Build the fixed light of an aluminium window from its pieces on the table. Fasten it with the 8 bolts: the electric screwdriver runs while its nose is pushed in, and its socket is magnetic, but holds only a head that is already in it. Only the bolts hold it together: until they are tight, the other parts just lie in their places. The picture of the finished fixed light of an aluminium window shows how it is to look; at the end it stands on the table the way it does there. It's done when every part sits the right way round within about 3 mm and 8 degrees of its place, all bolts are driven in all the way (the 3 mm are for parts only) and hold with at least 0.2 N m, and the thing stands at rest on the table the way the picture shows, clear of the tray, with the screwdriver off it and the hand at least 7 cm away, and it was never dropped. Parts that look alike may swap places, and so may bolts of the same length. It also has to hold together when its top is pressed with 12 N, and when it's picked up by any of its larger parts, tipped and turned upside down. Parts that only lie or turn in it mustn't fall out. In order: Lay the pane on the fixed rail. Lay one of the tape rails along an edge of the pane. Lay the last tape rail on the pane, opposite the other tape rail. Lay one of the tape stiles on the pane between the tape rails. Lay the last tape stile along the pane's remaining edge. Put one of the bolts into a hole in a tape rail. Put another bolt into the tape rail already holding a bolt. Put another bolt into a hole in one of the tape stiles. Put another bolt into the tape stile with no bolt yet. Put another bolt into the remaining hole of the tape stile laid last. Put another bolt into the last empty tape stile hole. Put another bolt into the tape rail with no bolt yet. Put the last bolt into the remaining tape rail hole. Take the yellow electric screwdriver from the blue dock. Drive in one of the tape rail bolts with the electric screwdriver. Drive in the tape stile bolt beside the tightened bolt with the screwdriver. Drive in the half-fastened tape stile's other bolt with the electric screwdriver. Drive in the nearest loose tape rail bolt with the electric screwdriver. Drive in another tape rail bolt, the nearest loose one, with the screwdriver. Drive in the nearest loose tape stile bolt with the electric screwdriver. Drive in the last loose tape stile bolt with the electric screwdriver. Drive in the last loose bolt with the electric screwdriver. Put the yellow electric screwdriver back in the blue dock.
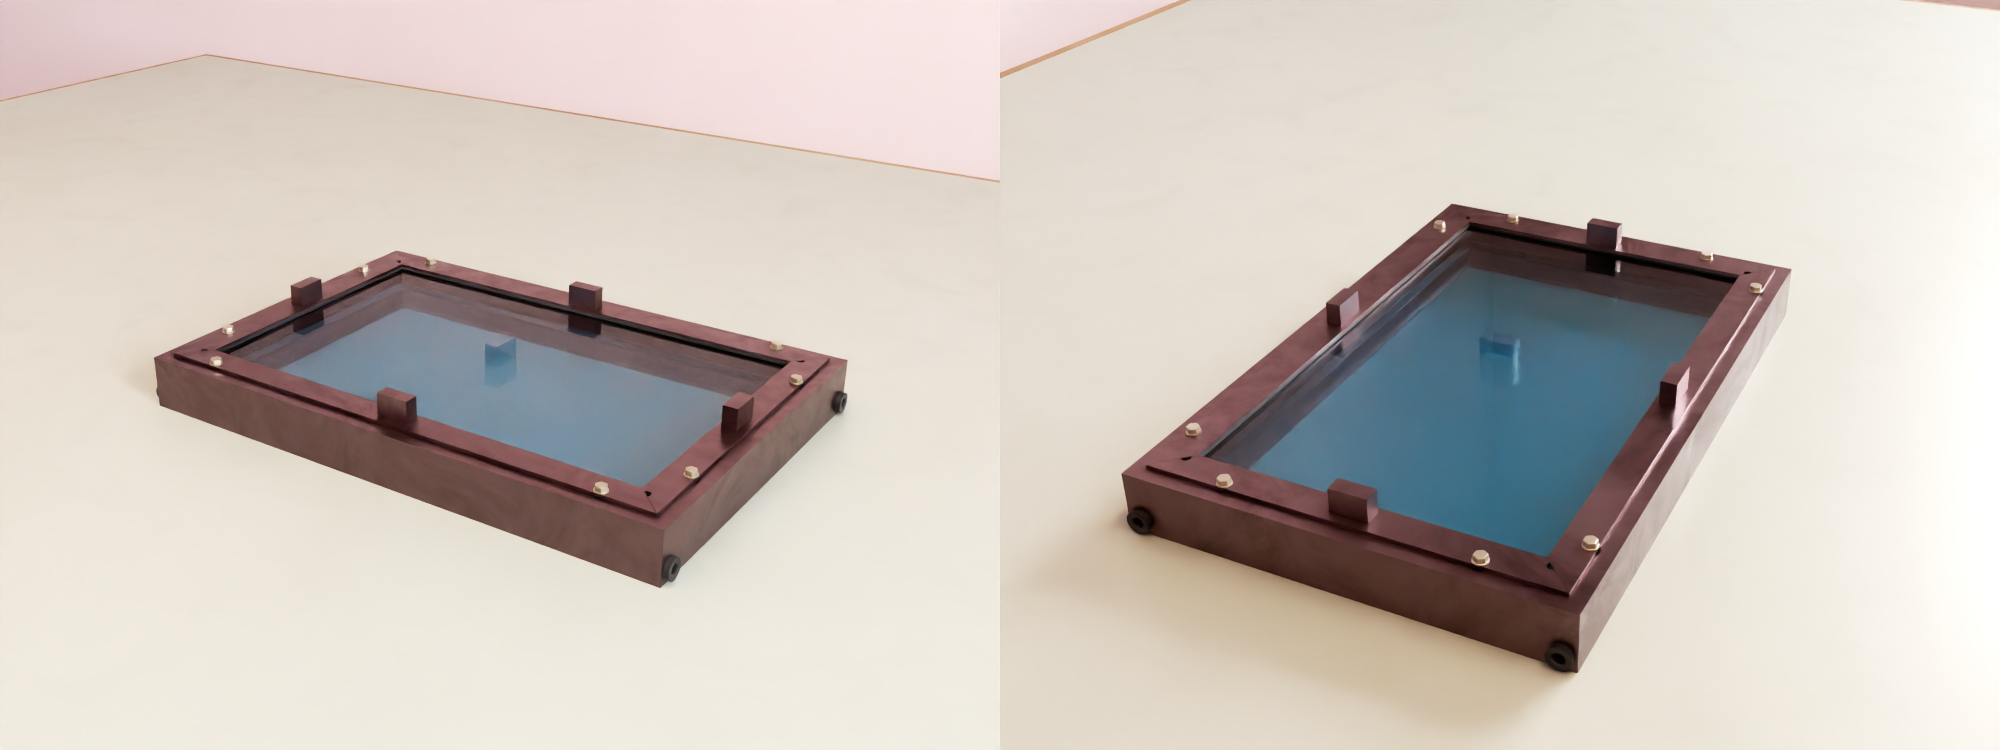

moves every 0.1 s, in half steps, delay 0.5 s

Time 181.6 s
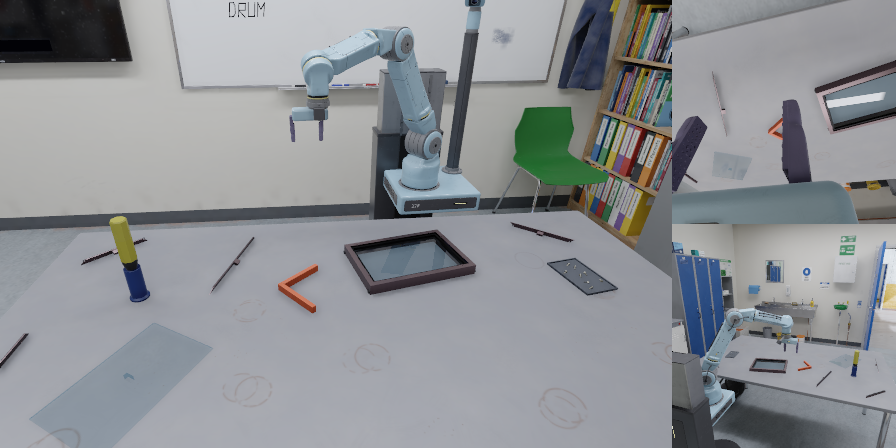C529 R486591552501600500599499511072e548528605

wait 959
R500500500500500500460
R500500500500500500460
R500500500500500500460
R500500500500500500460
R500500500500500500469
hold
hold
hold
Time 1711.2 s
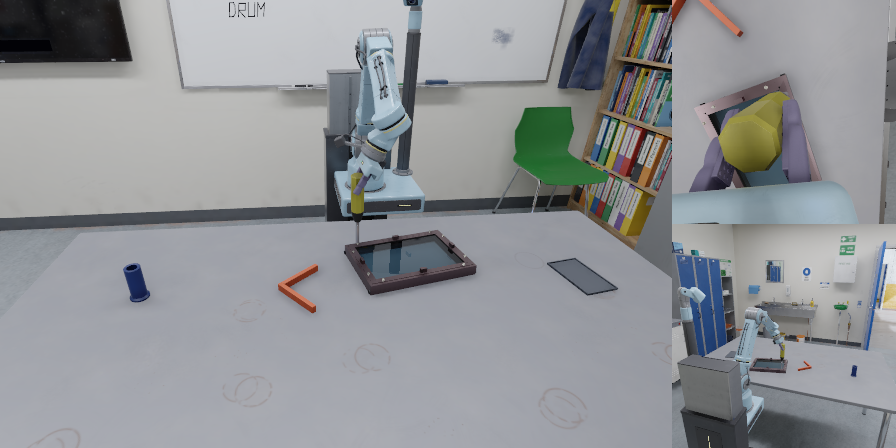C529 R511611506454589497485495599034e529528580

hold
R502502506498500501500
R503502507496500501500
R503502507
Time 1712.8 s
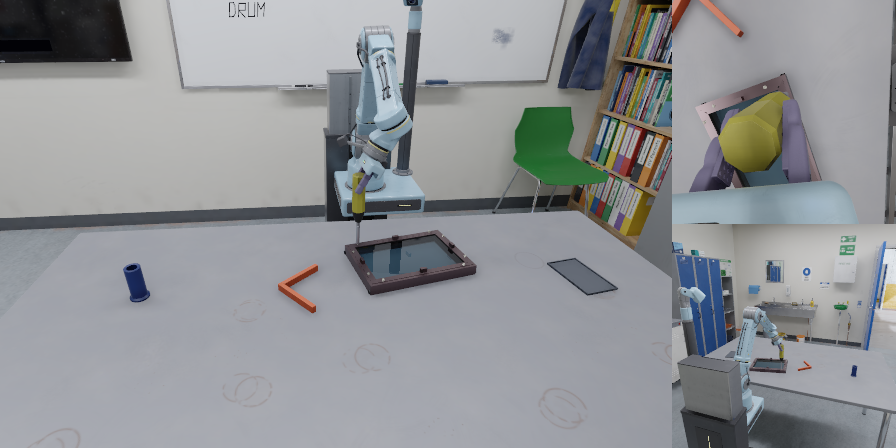C529 R512612509452587492485500599034e530526583

hold
hold
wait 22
R501502502
R501504502
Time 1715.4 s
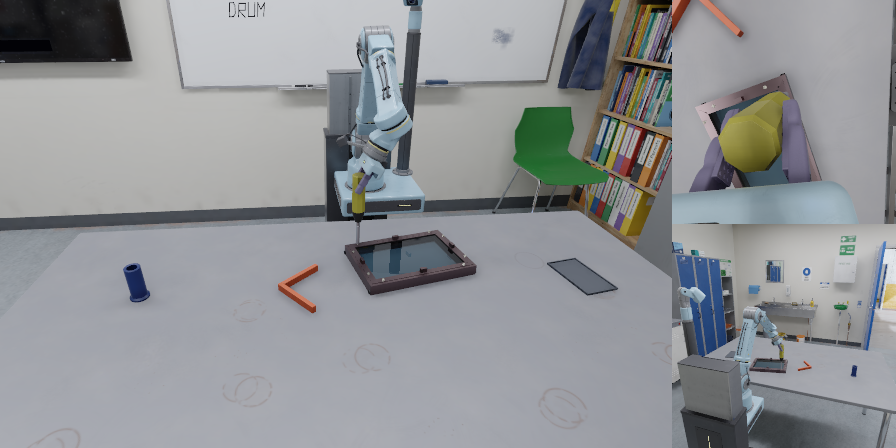C529 R512612509452587492485500599034e530526583

R501506502
hold
R500504500
R500506500
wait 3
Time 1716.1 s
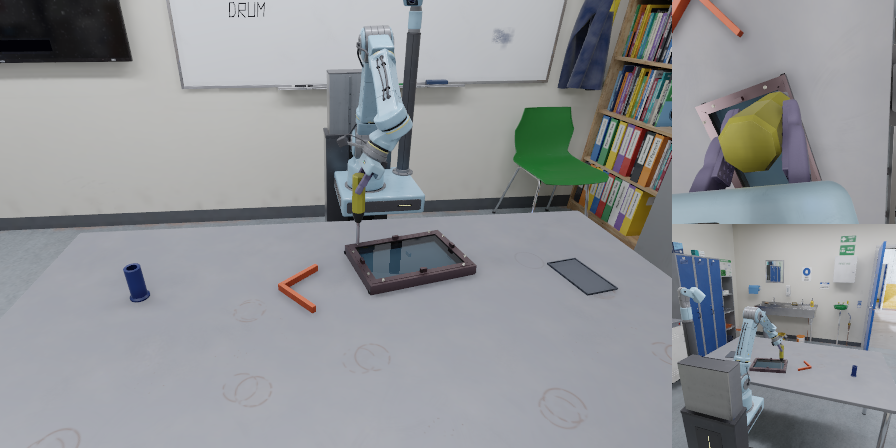C529 R512612509452587492485501599034e530526583

R500506500
hold
hold
R501506502
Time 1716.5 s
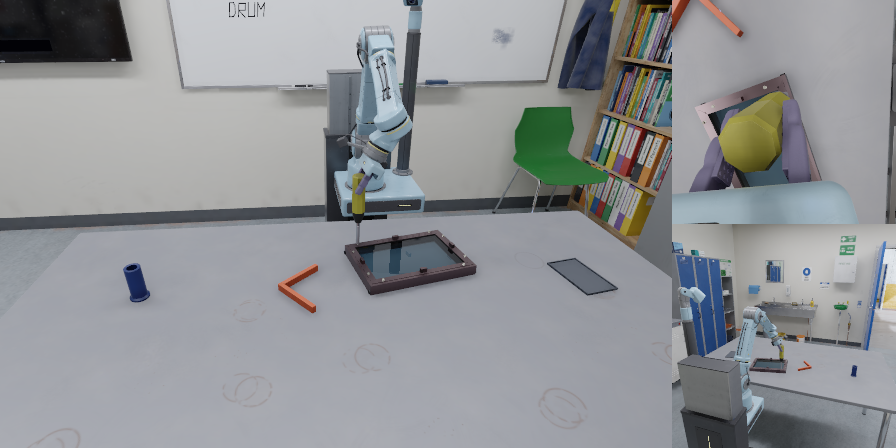C529 R512612509452587492485501599034e530527583

hold
R500506500
hold
hold
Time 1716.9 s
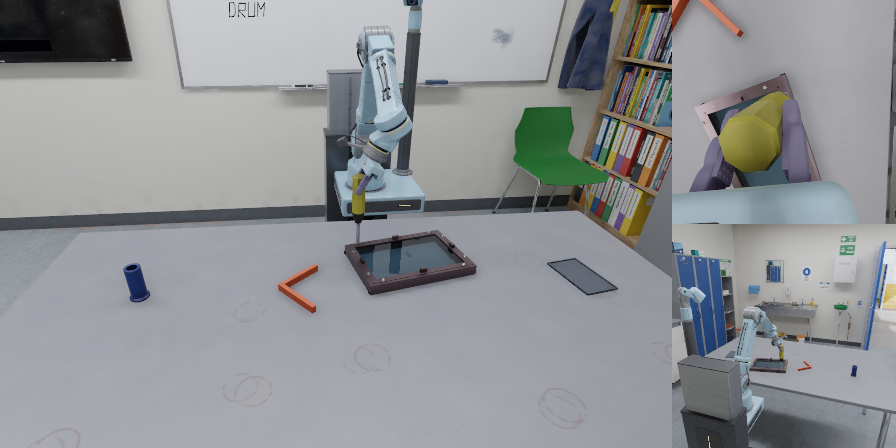C529 R512613509452587492485500599034e530527583

hold
R500506500
hold
hold
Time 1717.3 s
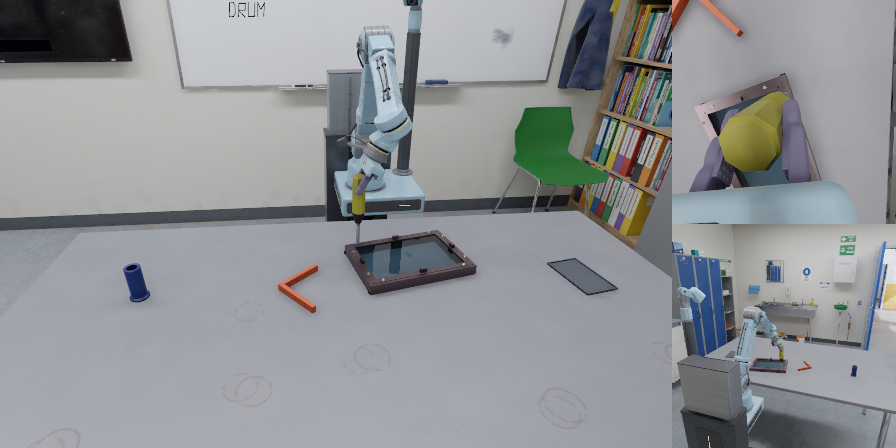C529 R512613509452587492485500599034e530527583

R499506503
hold
R500506500
hold
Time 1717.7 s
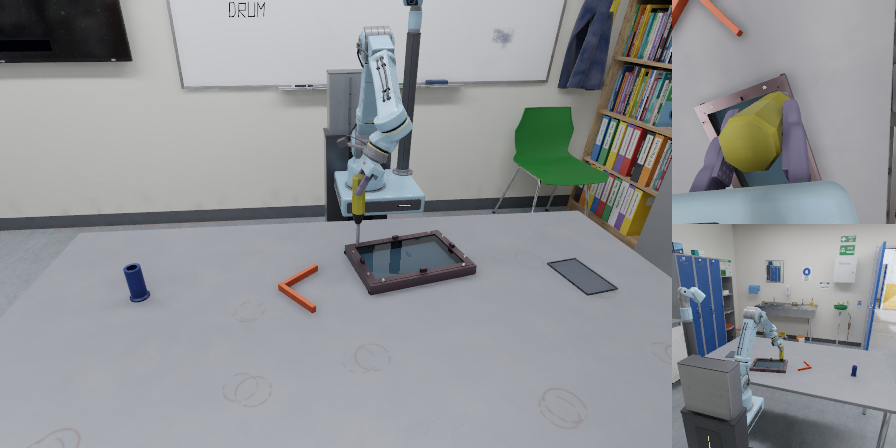C529 R512613509452587492485500599034e530527583

R500506500
hold
hold
R500506500
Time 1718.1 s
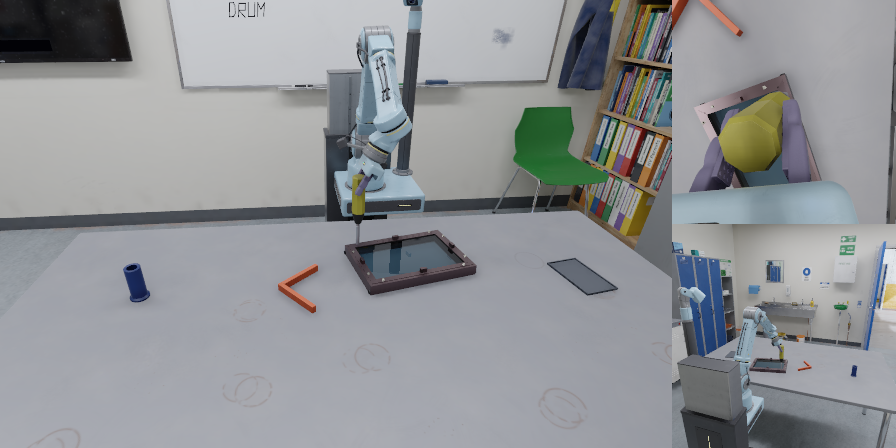C529 R512613509452587492485501599034e530527583

hold
R501508502
hold
R500506500
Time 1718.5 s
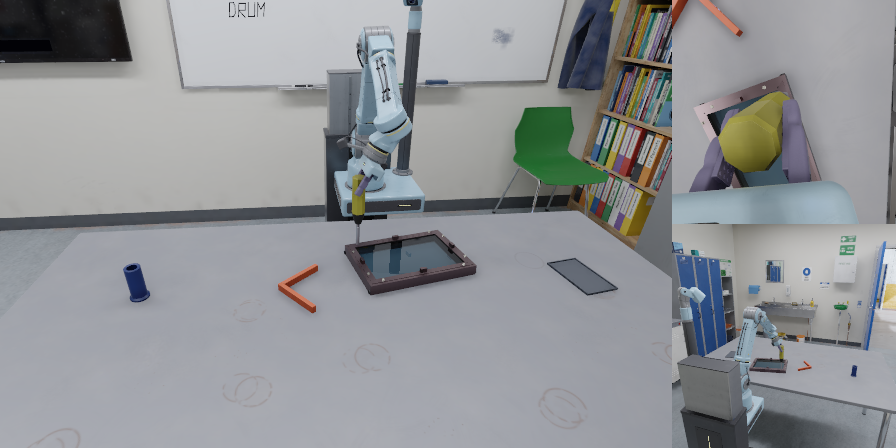C529 R512613509452587492485501599034e530527583

hold
hold
hold
R498508501
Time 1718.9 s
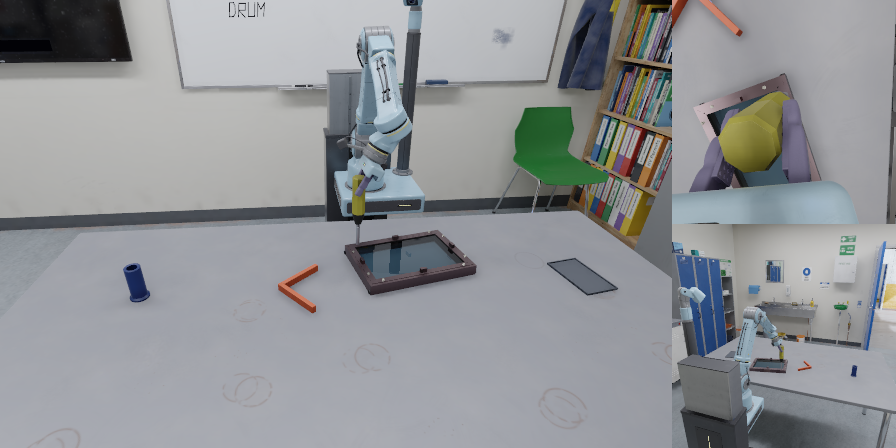C529 R512614509452587492485501599034e530527583

hold
hold
hold
hold
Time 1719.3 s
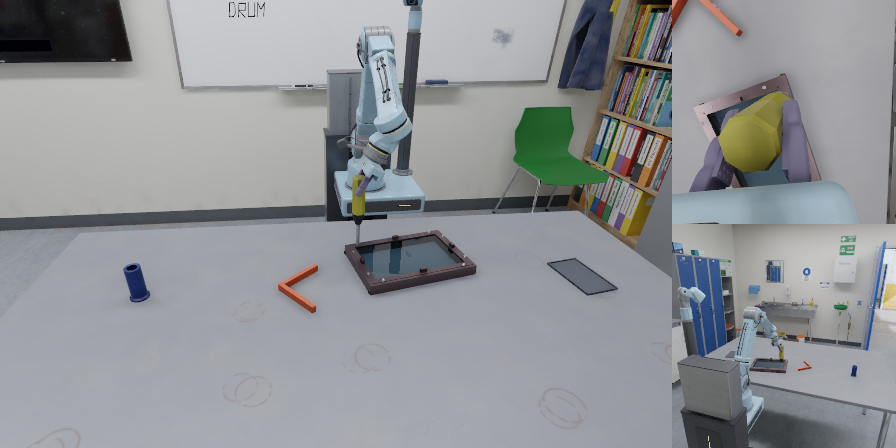C529 R512614509452587492485501599034e530527583

hold
Re516502498
hold
hold
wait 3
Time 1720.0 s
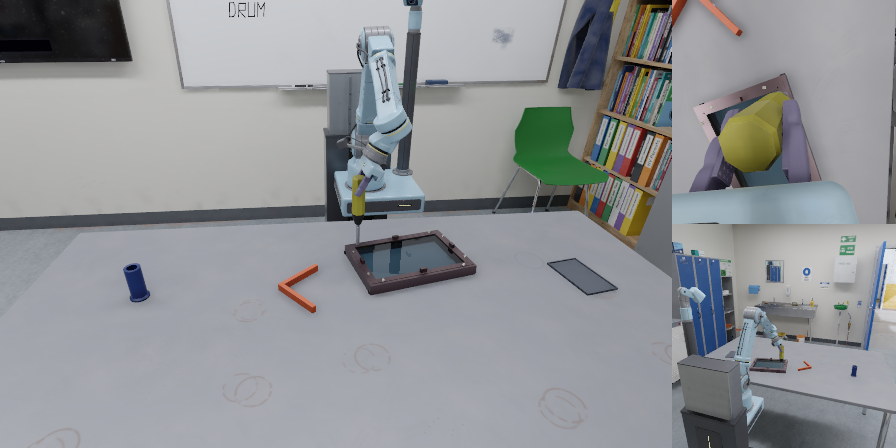C529 R512614509452588492485501599034e531527583

hold
hold
hold
hold
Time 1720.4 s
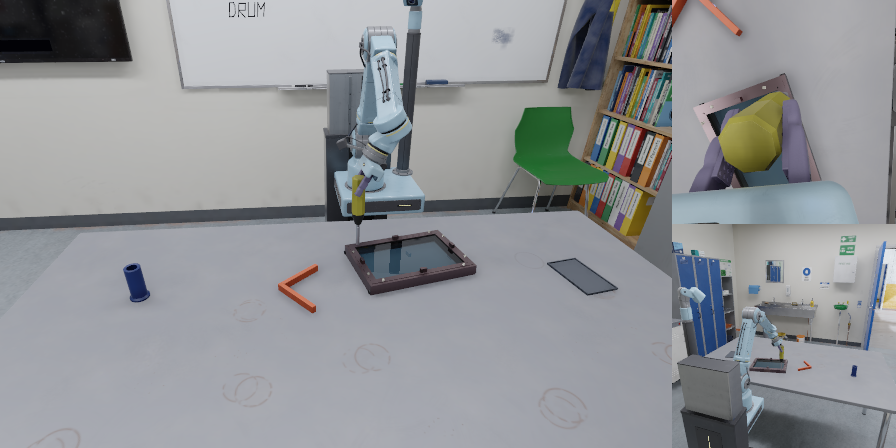C529 R512614509452588492485501599034e532527583

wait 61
R501502502
R501492502
R505482502502498499500
R517472506502496499500
R537466513501490497500
R558476516499484498500
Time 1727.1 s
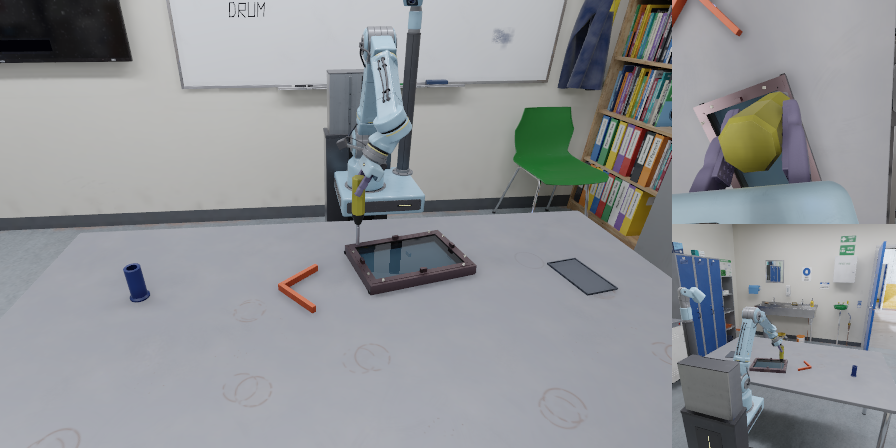C529 R512613509452587492485501599034e532527583

R575490520499478498500
R589496525501474497500
R597498528499472498500
R598500530499472498500
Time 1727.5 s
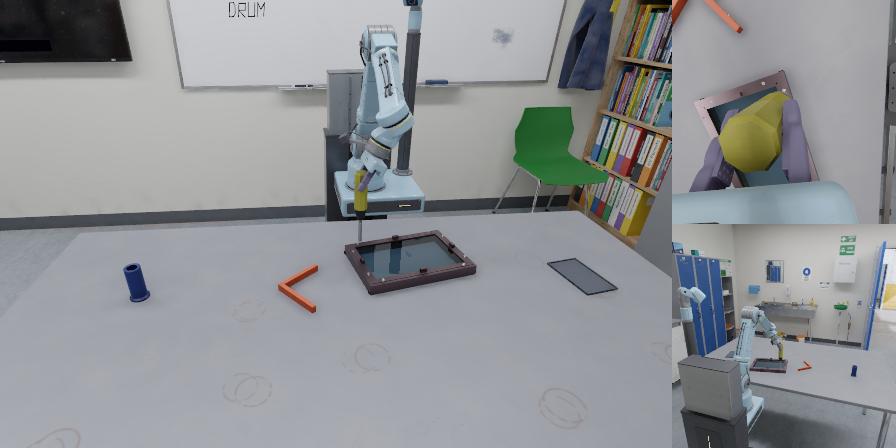C529 R518608511453588490479500598034e533525587

R594500532500472500500
R589498529500472500500
R588498526498474501500
R586496526498474501500
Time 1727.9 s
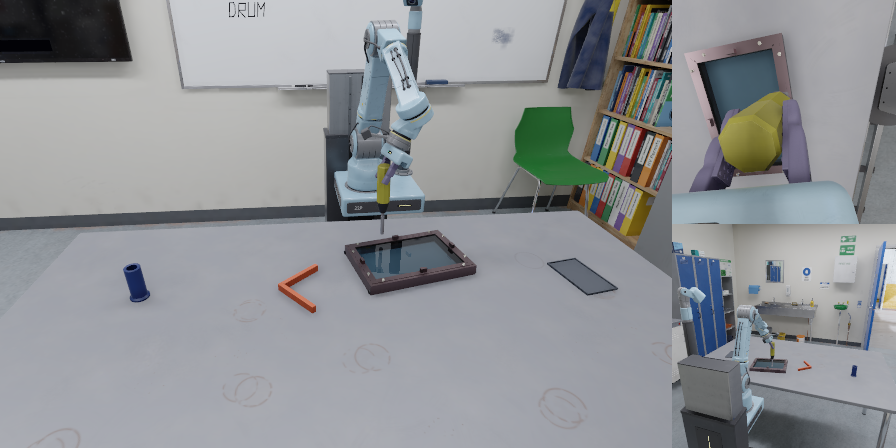C529 R535608516457588483463500593034e537523593

R582496528498474501500
R562496521498480501500
R542498514498488501500
R519500505500496500500
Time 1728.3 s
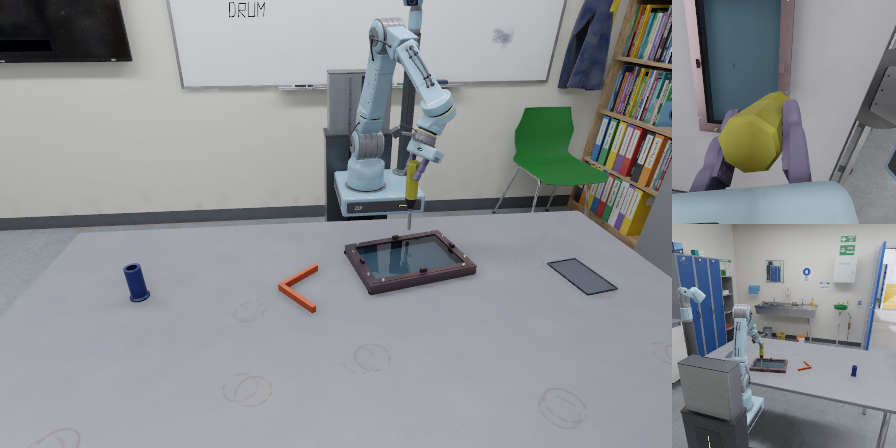C529 R554608522461588474444500583034e541521597

R505498502500498500500
hold
hold
hold
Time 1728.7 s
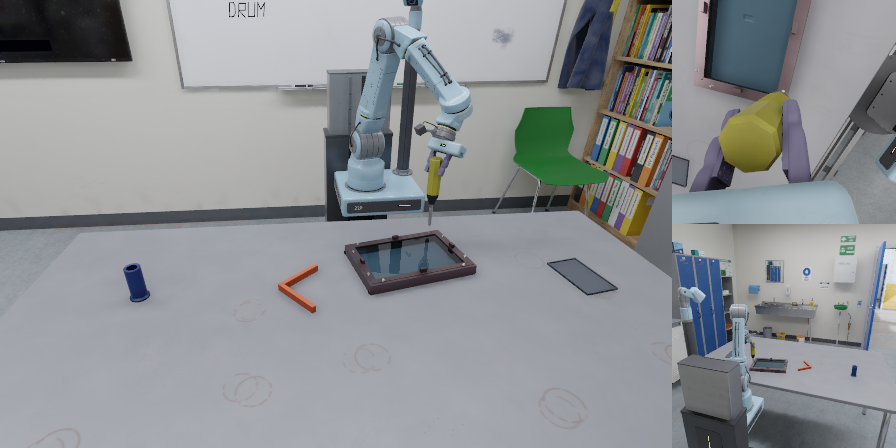C529 R569607527465588467432500573034e544521599

hold
hold
hold
R500498500
hold
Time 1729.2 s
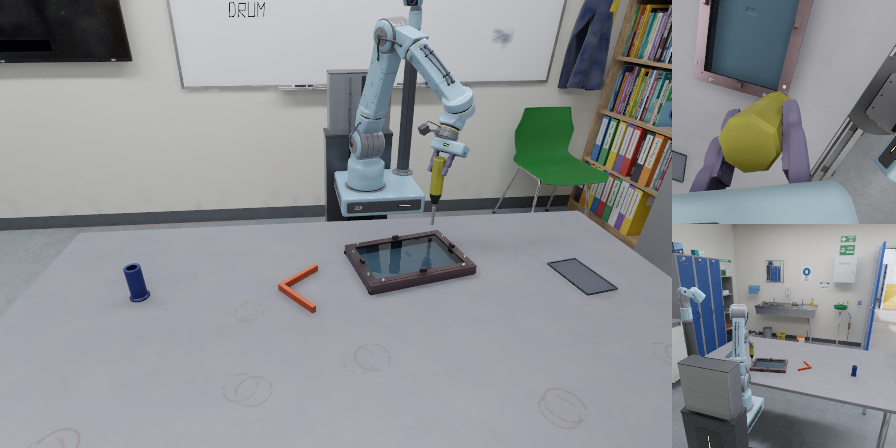C529 R569607527465588467432500573034e544521599

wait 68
R500498500
R494502500496500500500
R489508500491500499500
R489508500493500498500
R496506500
R497504499497500499500
R500504500
hold
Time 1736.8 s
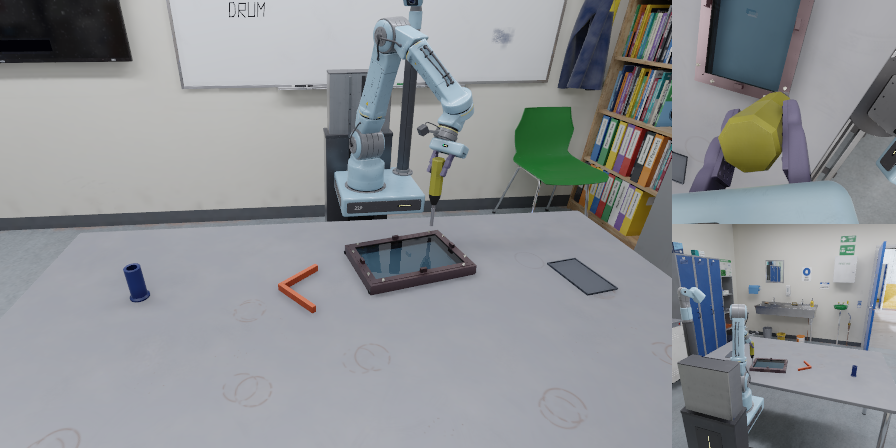C529 R568609526465586464432503573034e544521600

hold
R500498500
hold
hold
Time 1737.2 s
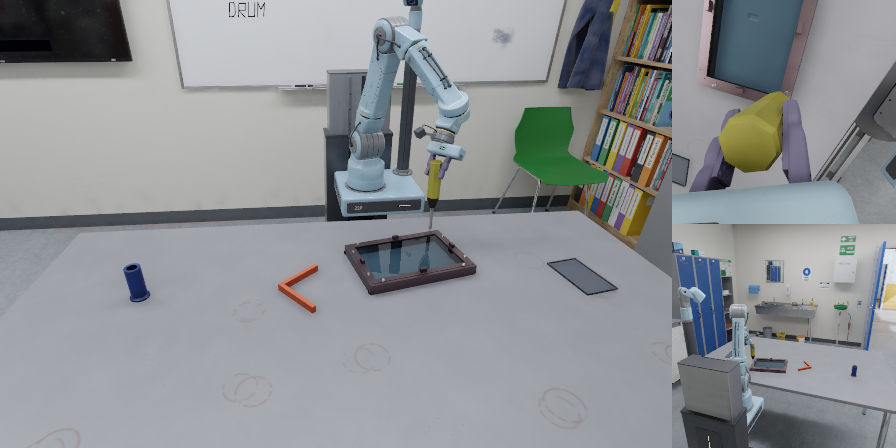C529 R567610526465586463432504573034e544521600

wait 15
R498502501
R498506501
R501506502
R501504502
hold
R499502503
hold
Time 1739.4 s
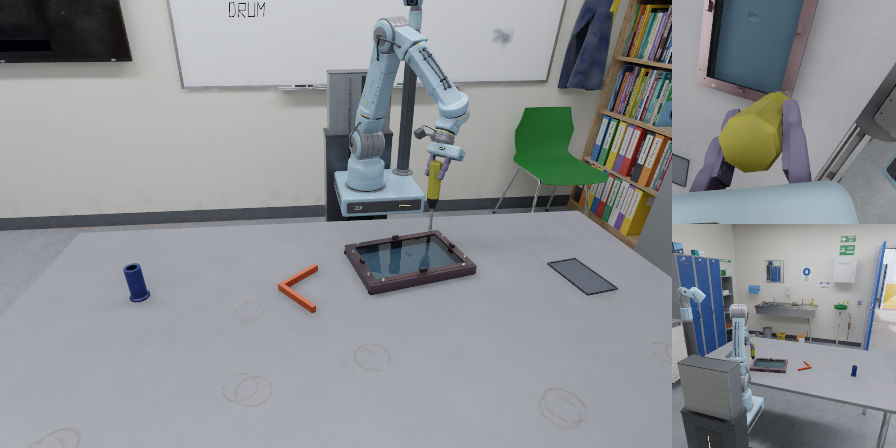C529 R567611526465586463432504573034e544521599

R500500500
R501500497504500500500
R502500495504500500500
R502500495504500500500
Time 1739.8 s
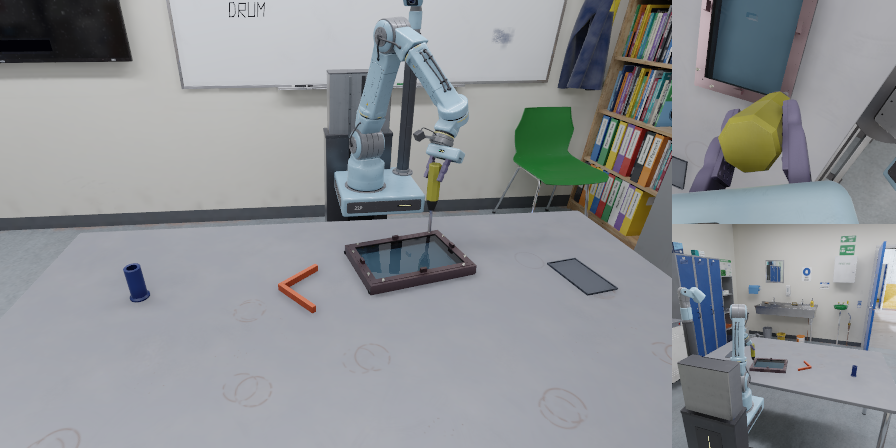C529 R566612526465586462432505573034e544521599

R502500493506500500500
R500500494506500500500
R500500496
R501498497
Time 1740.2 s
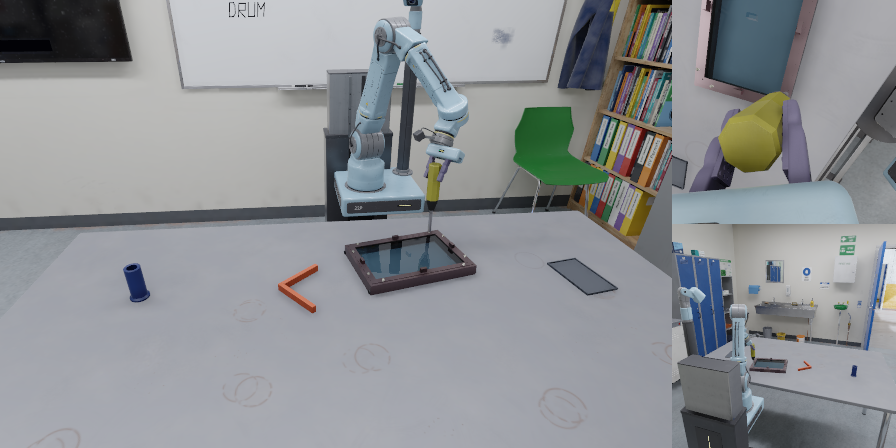C529 R567612526465586463432504573034e544522598

R501498497503500501500
R499498498502500499500
hold
hold
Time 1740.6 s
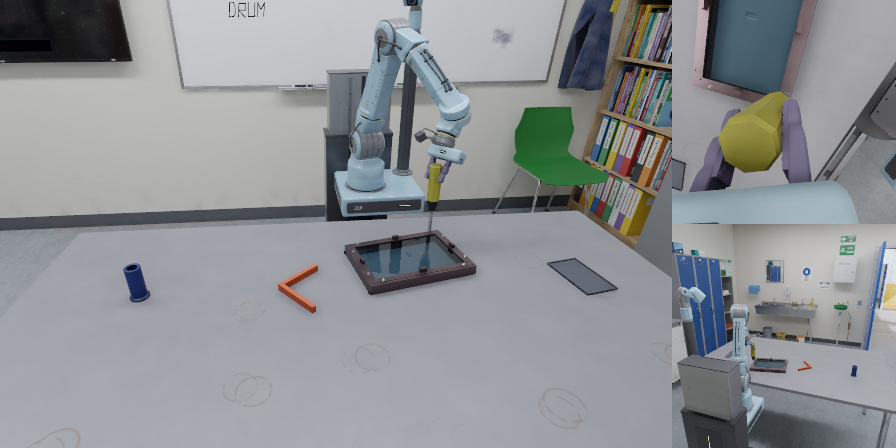C529 R567612524465587466432501573034e544522596

hold
hold
hold
hold
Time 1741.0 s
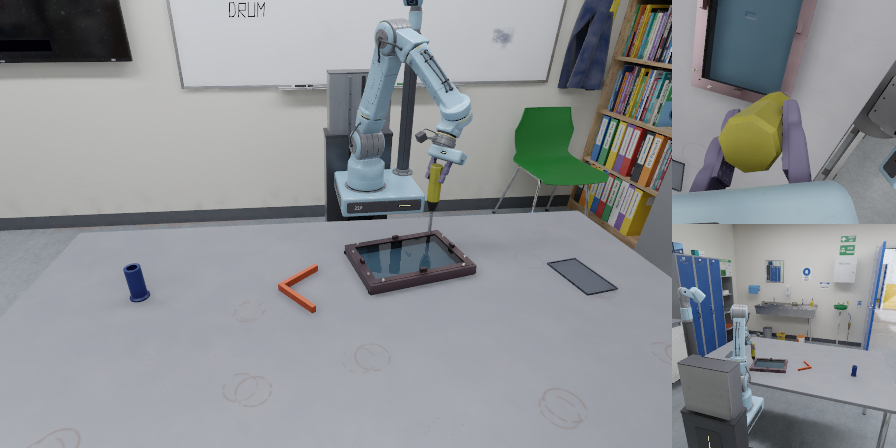C529 R567612524465588467432501573034e544522596

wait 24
R501500502
R501504502
R501508502
hold
hold
R498506501
hold
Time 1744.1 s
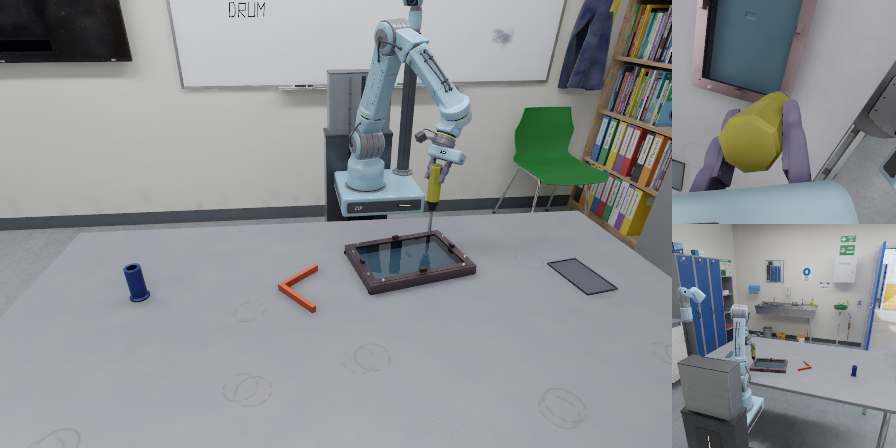C529 R567612524465587466432501573034e544522596

hold
R500506500
hold
hold
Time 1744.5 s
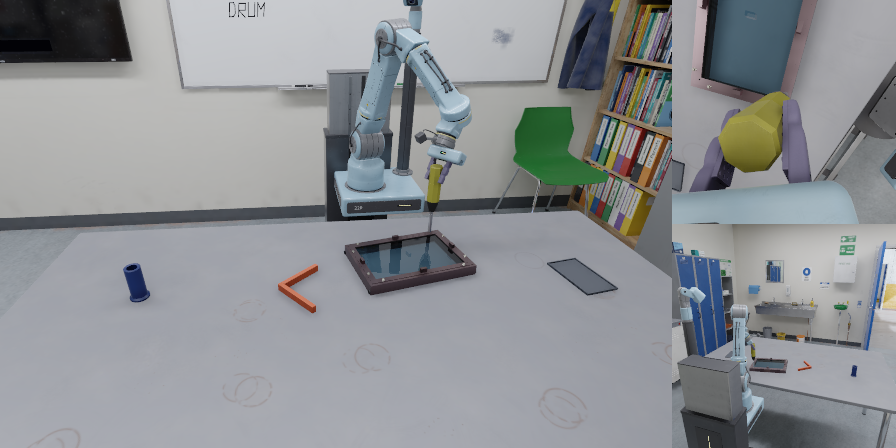C529 R567612524465587466432501573034e545522596

R500506500
hold
hold
R501506502
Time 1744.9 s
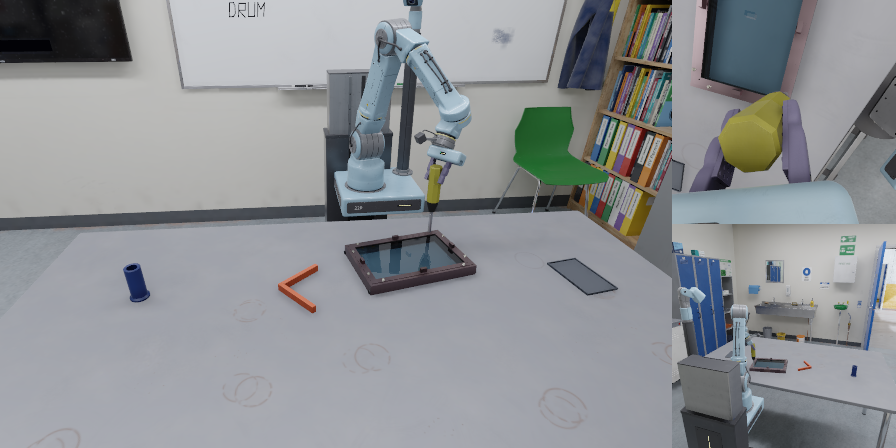C529 R567613524465587466432501573034e545522596

hold
R498506501
R498506501
hold
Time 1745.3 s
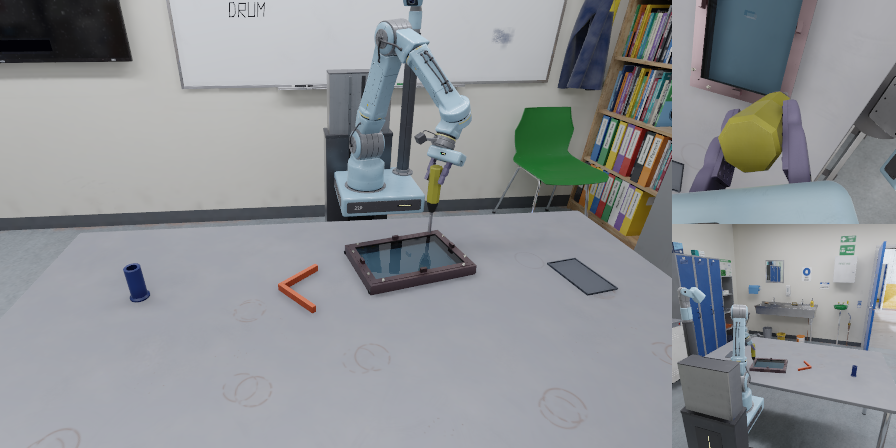C529 R567613524465587467432501573034e545523596

R500506500
hold
R500506500
hold
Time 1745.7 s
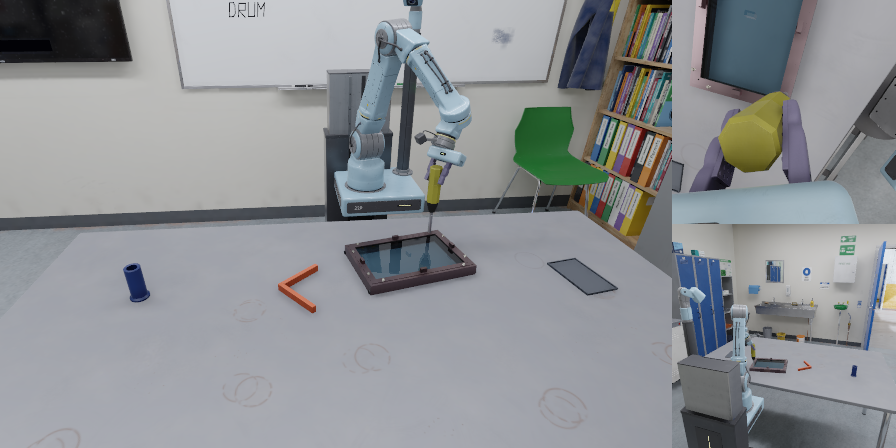C529 R567613524465587466432501573034e545523596

R500508500
hold
hold
hold
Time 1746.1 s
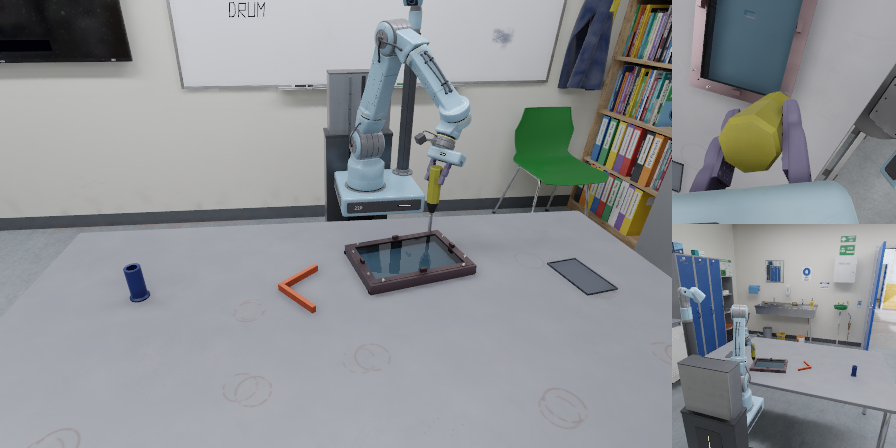C529 R567613524465587466432501573034e545523595

hold
hold
hold
hold
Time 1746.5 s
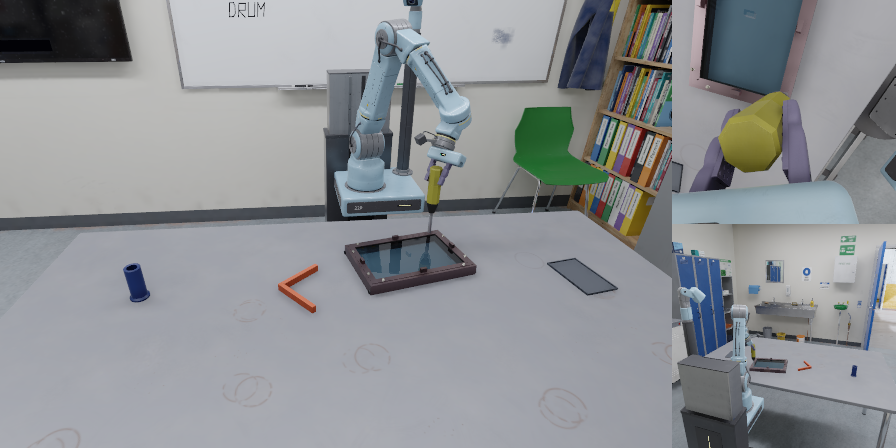C529 R567614524465587466432501573034e545523595

hold
R498508501
hold
hold
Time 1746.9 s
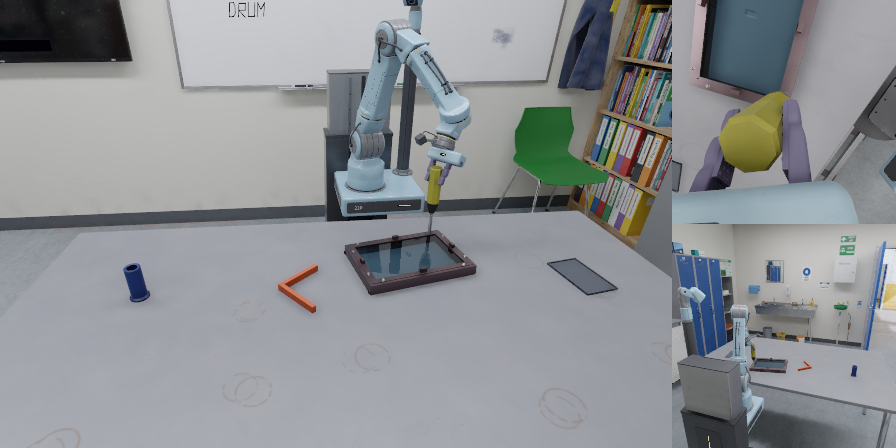C529 R567614524465587466432501573034e545523595

R500506500
hold
hold
hold
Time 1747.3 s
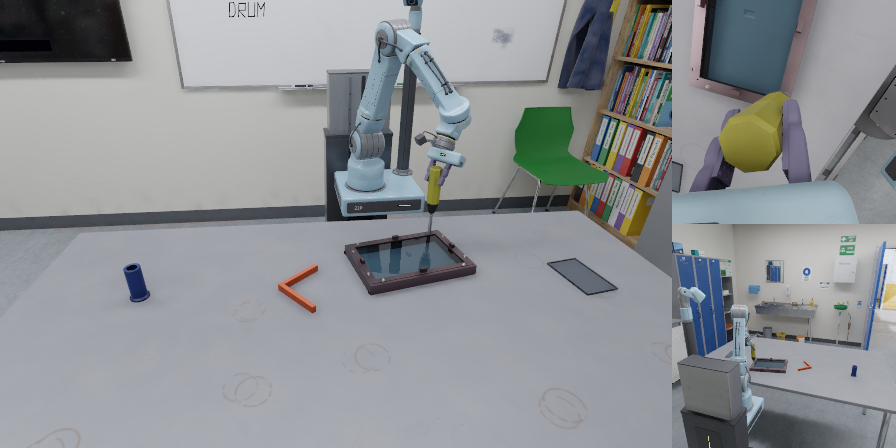C529 R567614524465587466432501573034e545523595

hold
hold
hold
hold
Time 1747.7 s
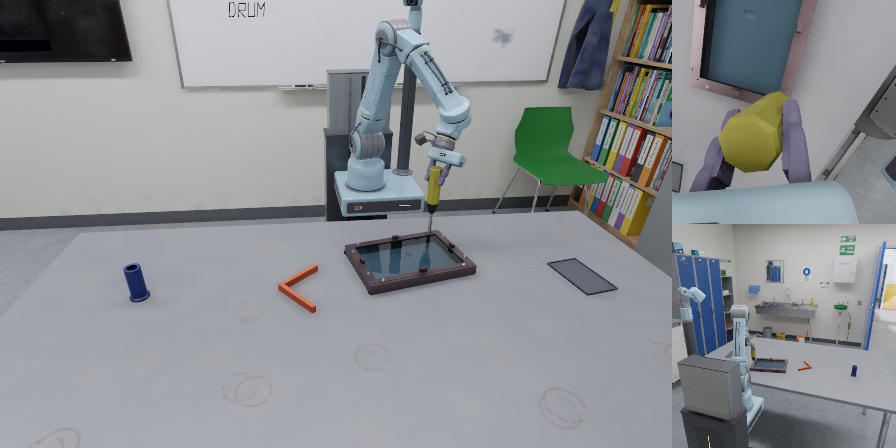C529 R567614524465587466432501573034e545523595

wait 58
R498502501
R498494501
R504482499
R511474496
R525468492500498500500
R539474485
R544486481500498500500
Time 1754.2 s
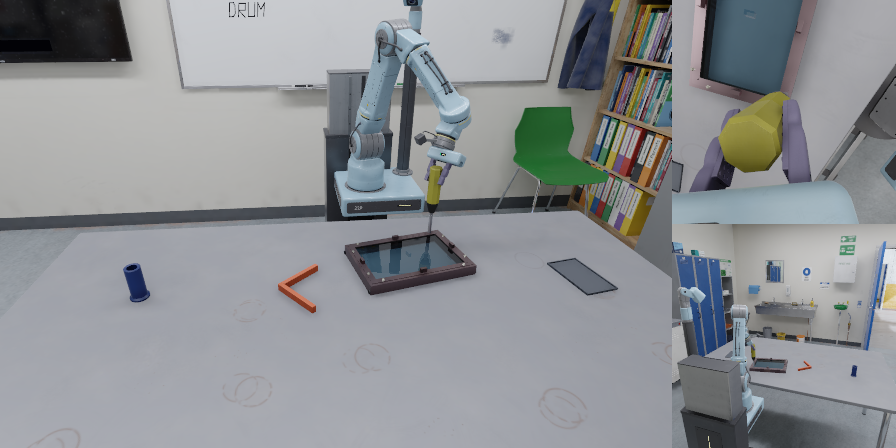C529 R567613524465587467432501573034e545522596

R538494483500496500500
R526498490
R513498495
hold
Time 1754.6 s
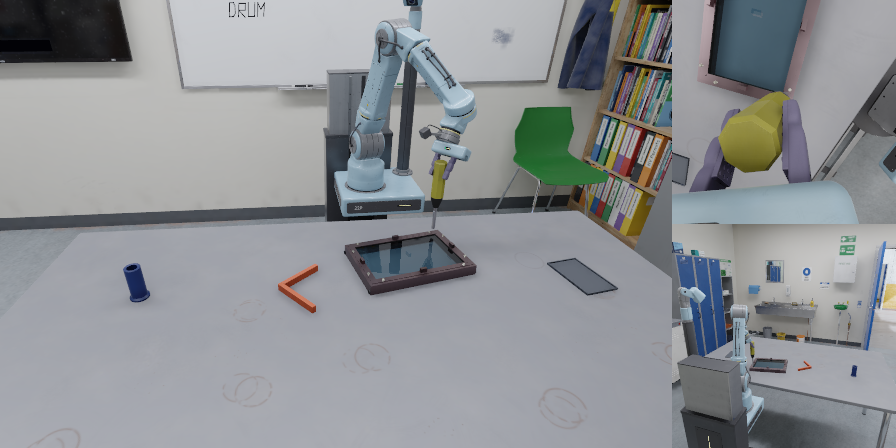C529 R572608522465588467431500573034e546523595

hold
hold
hold
hold
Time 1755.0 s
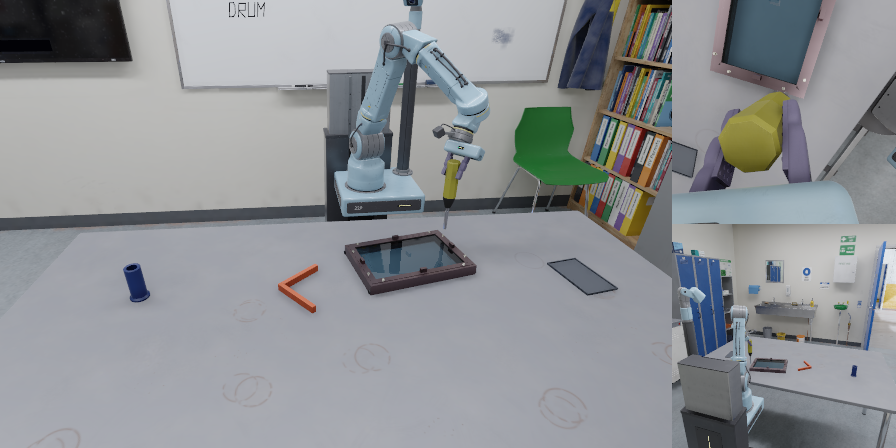C529 R578607519465588467430500571034e549525592

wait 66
R506498498501500502500
R510500494501500508500
R517500489503500514500
R523500487504500516500
R525502486504500516500
R524504484505500517500
R516504487503500512500
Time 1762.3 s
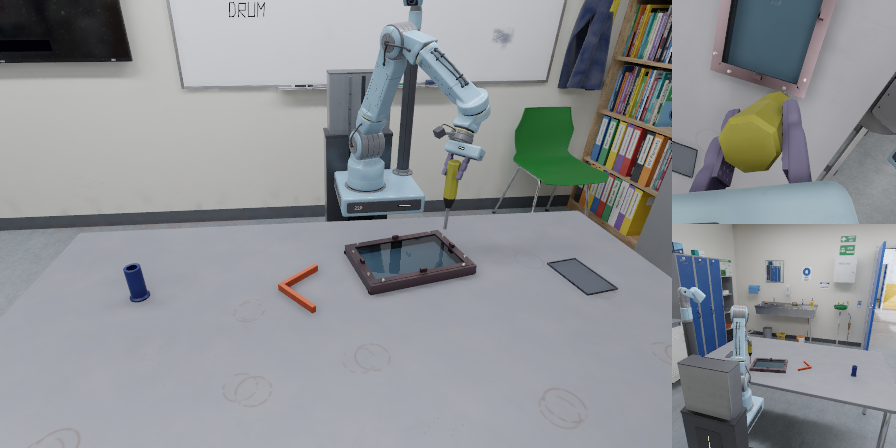C529 R578607519464587467430498571034e550526590

R506506493500500506500
R500504500
R500502500500500500500
R500500500
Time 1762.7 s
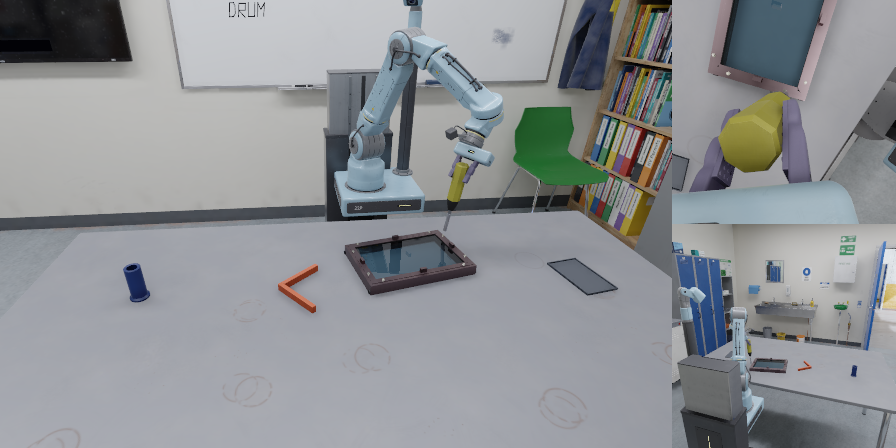C529 R583608516454583470431487571034e557531584

hold
hold
hold
hold
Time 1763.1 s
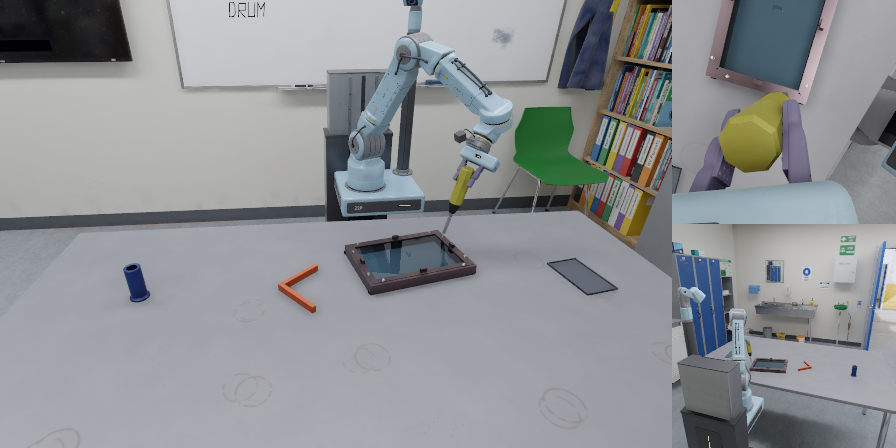C529 R584610515450581471432483571034e559532582

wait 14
R500500500
R501502502
R499506503
R501506502
R500504500
R500504500
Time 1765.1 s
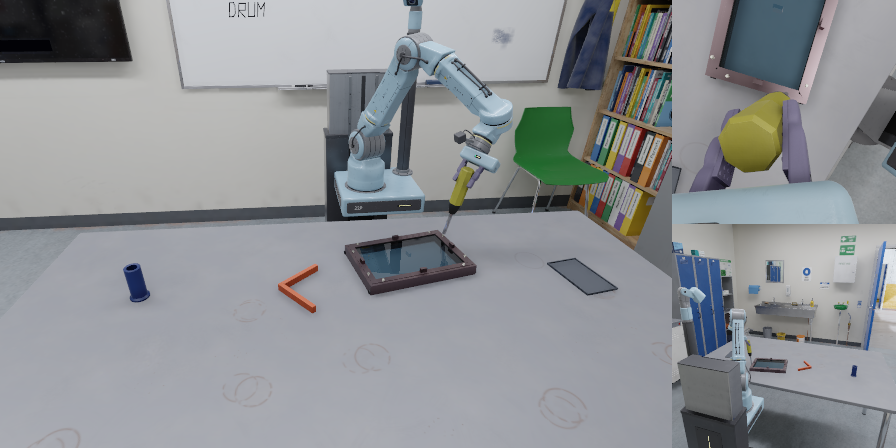C529 R584610515450582471432484571034e559532582

R498506501
hold
hold
R493500503500500496500
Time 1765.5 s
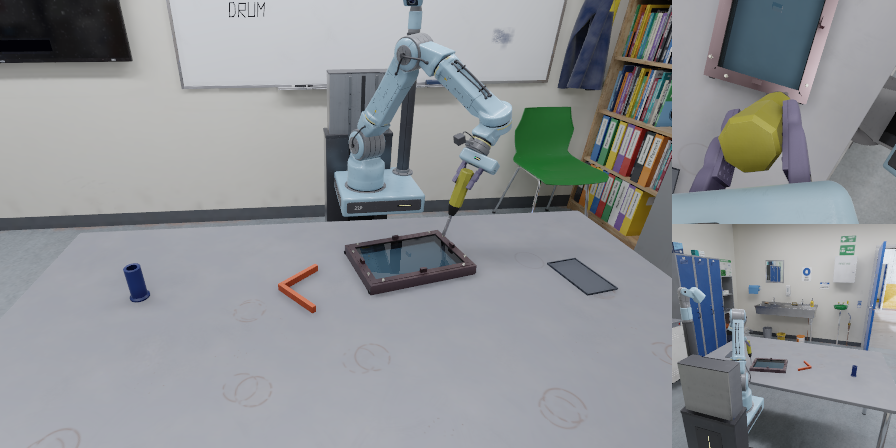C529 R584611515450581471432484571034e559532582

R483500505498500490500
R477500507497500486500
R475500508496500484500
R475500508496500484500
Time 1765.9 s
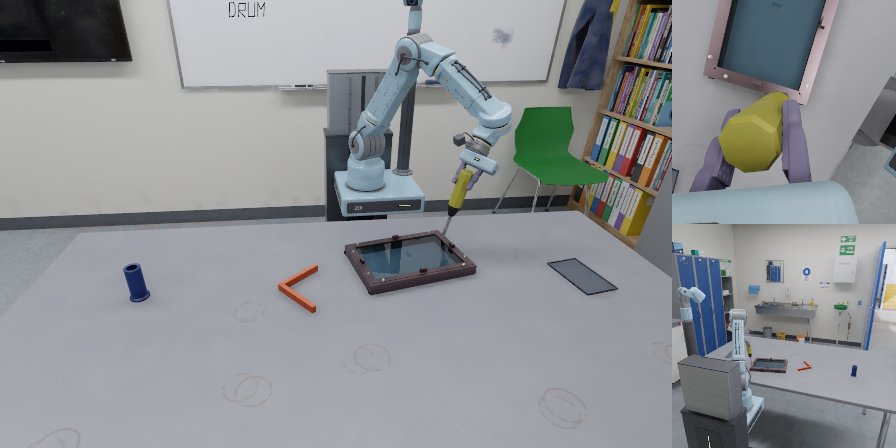C529 R584612515450581470431484571034e559532582

R477502507497500486500
R484502504498500490500
R491500504498500494500
R496500501
